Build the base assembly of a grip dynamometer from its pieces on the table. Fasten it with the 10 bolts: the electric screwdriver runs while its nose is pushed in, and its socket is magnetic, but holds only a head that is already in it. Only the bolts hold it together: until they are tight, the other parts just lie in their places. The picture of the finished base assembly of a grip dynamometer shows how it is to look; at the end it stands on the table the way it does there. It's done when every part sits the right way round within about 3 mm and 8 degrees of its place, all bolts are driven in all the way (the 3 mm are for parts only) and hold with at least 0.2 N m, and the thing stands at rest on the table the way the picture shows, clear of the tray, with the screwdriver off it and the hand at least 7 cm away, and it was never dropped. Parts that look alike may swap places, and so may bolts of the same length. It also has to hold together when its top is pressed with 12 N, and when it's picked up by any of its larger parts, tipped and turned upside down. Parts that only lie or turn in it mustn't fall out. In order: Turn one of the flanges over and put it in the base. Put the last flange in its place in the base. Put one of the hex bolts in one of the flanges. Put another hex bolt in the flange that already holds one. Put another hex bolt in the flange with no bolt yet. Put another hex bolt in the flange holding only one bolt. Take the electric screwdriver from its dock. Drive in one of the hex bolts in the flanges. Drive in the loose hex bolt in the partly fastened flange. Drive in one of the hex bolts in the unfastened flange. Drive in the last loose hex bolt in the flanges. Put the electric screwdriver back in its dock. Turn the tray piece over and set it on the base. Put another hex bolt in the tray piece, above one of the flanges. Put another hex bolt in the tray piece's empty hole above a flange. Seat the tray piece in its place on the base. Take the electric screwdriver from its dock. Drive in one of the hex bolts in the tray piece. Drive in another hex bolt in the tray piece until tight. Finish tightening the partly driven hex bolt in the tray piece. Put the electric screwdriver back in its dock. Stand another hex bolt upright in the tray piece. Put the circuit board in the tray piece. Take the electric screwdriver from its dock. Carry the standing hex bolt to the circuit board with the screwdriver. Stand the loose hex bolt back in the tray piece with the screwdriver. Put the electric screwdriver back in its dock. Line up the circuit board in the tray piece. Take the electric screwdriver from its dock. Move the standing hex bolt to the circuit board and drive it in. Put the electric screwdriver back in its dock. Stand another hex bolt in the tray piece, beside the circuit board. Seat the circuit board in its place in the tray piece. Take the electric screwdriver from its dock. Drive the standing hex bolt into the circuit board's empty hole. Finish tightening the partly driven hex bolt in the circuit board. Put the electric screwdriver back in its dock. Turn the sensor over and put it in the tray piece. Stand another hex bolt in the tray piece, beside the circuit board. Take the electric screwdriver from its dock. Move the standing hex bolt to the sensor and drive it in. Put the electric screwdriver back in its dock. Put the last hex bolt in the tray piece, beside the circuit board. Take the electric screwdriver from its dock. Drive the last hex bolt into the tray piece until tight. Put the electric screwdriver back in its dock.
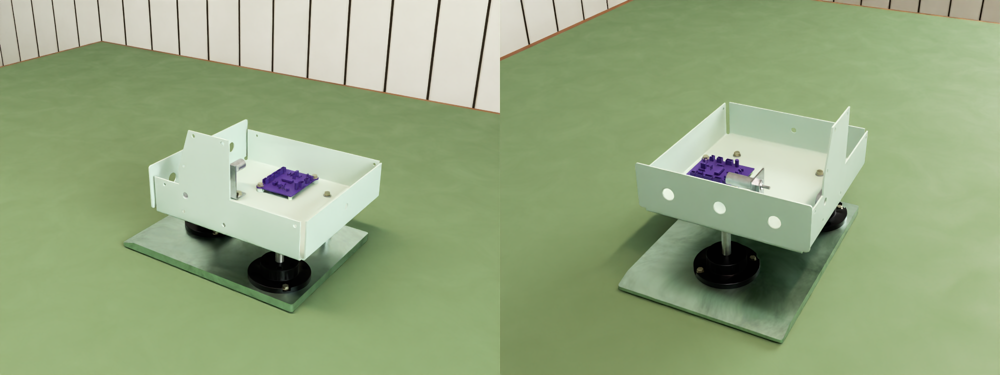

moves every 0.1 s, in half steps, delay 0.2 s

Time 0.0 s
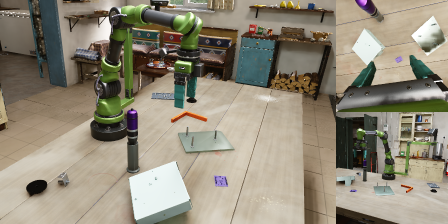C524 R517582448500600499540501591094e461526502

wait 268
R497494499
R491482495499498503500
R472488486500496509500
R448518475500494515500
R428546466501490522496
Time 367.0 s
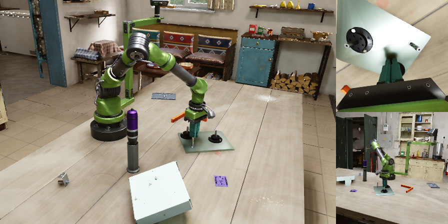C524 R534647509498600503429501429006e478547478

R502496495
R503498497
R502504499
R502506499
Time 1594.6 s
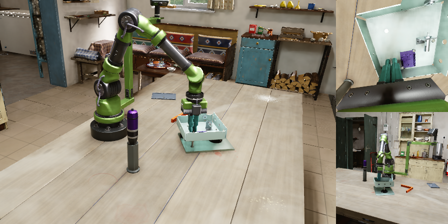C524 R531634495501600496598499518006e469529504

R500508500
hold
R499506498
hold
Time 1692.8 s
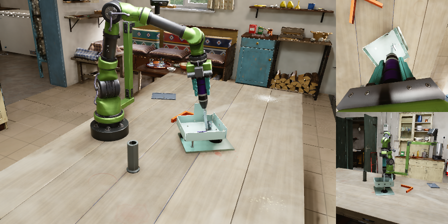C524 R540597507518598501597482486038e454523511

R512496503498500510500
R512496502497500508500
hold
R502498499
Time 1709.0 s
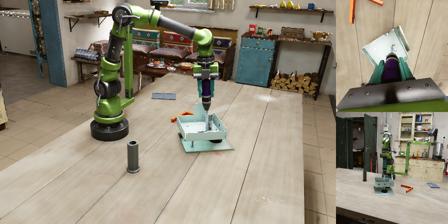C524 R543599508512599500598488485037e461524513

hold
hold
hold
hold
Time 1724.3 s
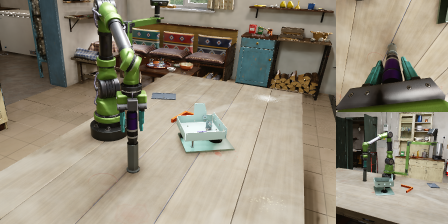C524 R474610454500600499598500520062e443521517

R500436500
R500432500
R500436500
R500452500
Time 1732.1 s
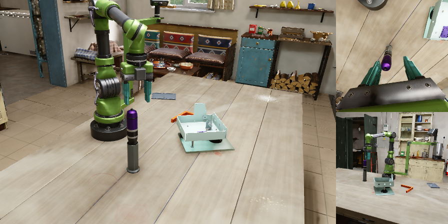C524 R480591467500600499587500549058e434521530

R538534593500436500497
R538534593502436499500
R534536594502438499497
R532536595500438500500
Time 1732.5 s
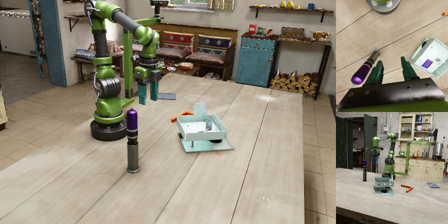C524 R488599487500600498555501583049e429522535

R532536595500438500497
R533536597502438499500
R530536600503438501500
R527534602502438499500
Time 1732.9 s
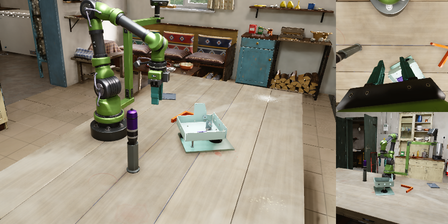C524 R495607507500600498512501599043e427523534

R525534603502440499496
R524534601500440500500
R523532599502440499500
R523530599502440499500
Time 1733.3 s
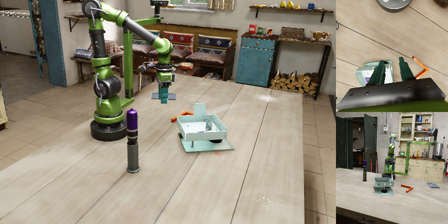C524 R501614529500600499467501595039e433521530

R523528599502442499496
R520530601502442499500
R515530600502444499500
R511528602502446499500
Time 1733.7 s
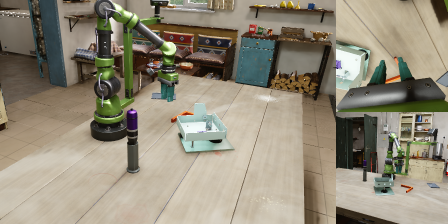C524 R505621552501600499426501567035e447521525

R510526603502446499500
R506526604500446500500
R501526604500448500503
R500528605502450499500
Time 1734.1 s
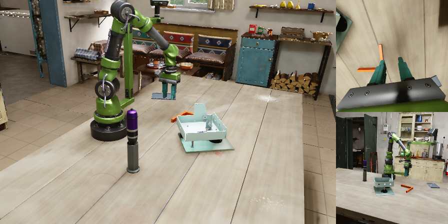C524 R507627574500600500405500533035e465525526

R497528604502452499497
R493530603502452499500
R488530603502454499500
R486528604500454500500
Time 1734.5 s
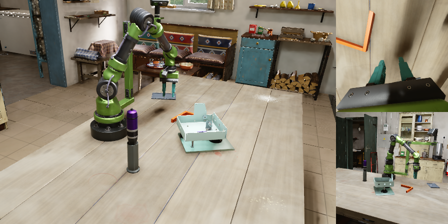C524 R505633597500600500400500497038e481533536

R487526601500456500500
R488526603502456499500
R489524601502456499500
R488522592502460499500e519562564
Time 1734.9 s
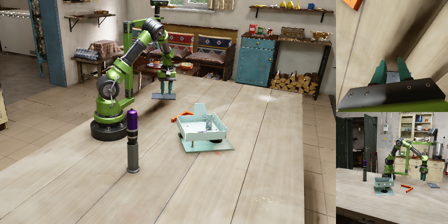C524 R502639619500600500407500464032e488545552

R491520574502466499500e521562550
R495524548500478500500e522552530
R500524524500490500500
R500514509e511518504
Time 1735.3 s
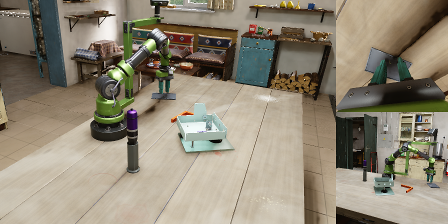C524 R500644635500600500419500442032e492557563

R501504502502500499500
R502500499
hold
hold
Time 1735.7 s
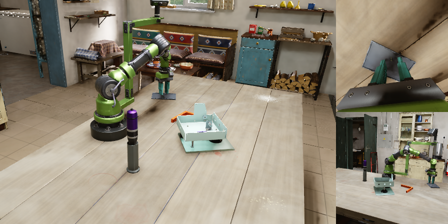C524 R500645636500600501419501441032e494559563

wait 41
R500500500500500500480
R500504500
R500508500e506508499
R500512500
R501514502e511518500
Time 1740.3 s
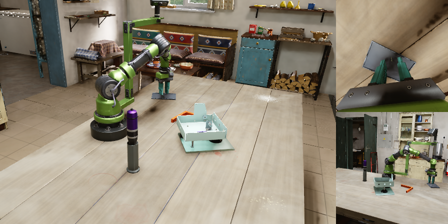C524 R500646636500600501419501441020e494560563

R502516504
R501518502
R501514502
R501512502
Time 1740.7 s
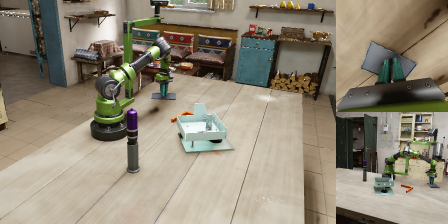C524 R500649636500600501419500441012e496563564

R501510502
R500508500
hold
hold
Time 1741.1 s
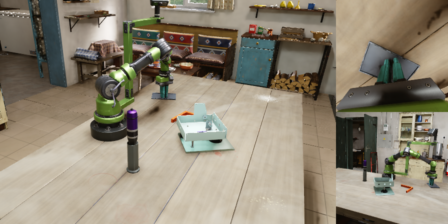C524 R500652636500600501419501441012e496564564

R500502500500500500488
hold
hold
hold
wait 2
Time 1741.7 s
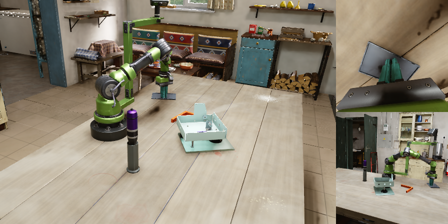C524 R500652636500600501419500441006e496564565

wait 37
R502492499
R504474498
R512462486500504500500
R527464462500514500500
R543474438500524500500
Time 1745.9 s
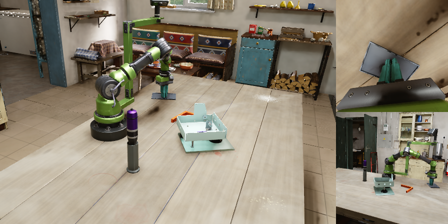C524 R500648636500600501419501441006e496562563

R550480424500528500500
R553484416500530500500e517472427
R554486413498532501500
R553490412498532501500
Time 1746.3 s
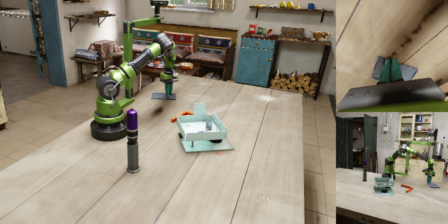C524 R511642620501600501409501459006e499554549

R548494409498532501500
R542498406500532500500
R539498403500532500500
R537500403500532500500
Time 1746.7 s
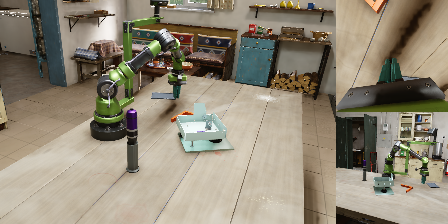C524 R521641601500600501402501481006e499549535

R537502403498532501500
R536504402498532501500
R531506401500534500500e488488442
R528512403500534500500
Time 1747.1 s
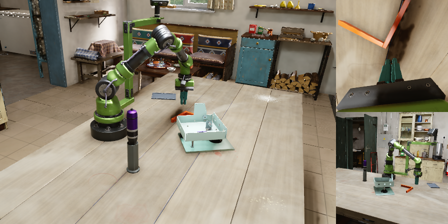C524 R529641580500600501400500505006e496544522

R521520404500534500500
R517522408498532501500
R514520417497528499500
R510520437498522501500
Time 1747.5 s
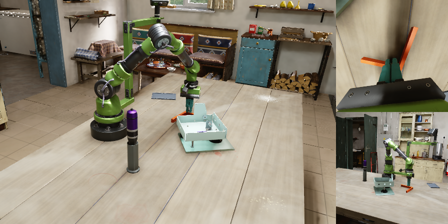C524 R534645560500600501405500530006e493542511

R506524463500512500500
R502526484500506500500
R502522495
R502516499
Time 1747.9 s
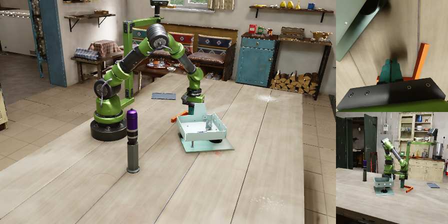C524 R536649551500600501408500540006e493543507

R501512502
R501508502
R501506502
R501504502500500500514
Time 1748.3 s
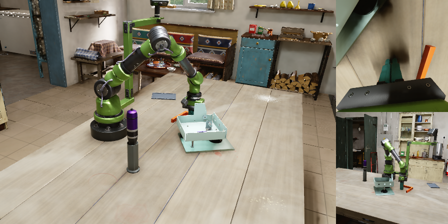C524 R536652551500600500408500540006e495545508

R501504502502500499506
hold
hold
R504500498497500499497
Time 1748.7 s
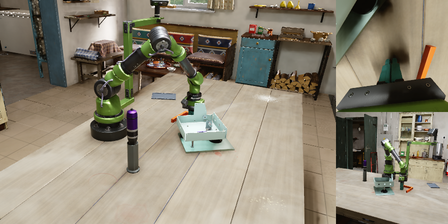C524 R535652551500600501408500540013e495545508

R501490497491500504500
R499482498482500508506
R499484498469500514500
R498490496458500518503
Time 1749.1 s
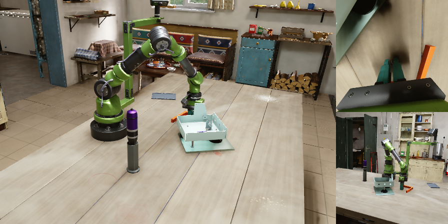C524 R536651550498600496409500540014e495544511

R498490496455500522500
R499488498453500522503e533540575
R499488498452500521500
R497488497452500521504
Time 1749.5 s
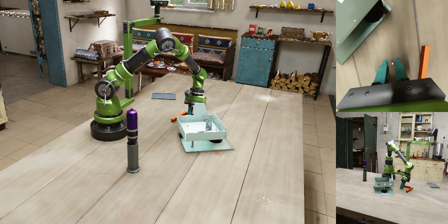C524 R536649550485593467408500540024e501550526

R497486497452500521500
R499486498454500520500
R500486500456500519500
R498486501461500517504
